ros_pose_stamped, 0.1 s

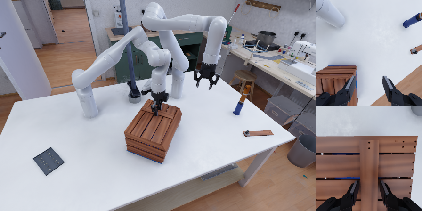R 366 46 186, 0 0 -100, -73 68 0, 47. L 379 319 301, 0 0 -100, 69 73 0, 59. Camera 1016 -216 807, -71 29 -64, 36 93 3
right_pose: {position: {x: 0.3660, y: 0.0465, z: 0.1860}, orientation: {x: -0.399, y: 0.917, z: -0.002, w: 0.001}}
right_gripper: {position: 0.0466}
left_pose: {position: {x: 0.3790, y: 0.3187, z: 0.3011}, orientation: {x: 0.369, y: 0.930, z: 0.002, w: 0.001}}
left_gripper: {position: 0.0586}

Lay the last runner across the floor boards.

right_pose: {position: {x: 0.3661, y: 0.0465, z: 0.1880}, orientation: {x: -0.399, y: 0.917, z: -0.001, w: 0.001}}
left_pose: {position: {x: 0.3799, y: 0.3205, z: 0.3001}, orientation: {x: 0.373, y: 0.928, z: 0.002, w: 0.001}}
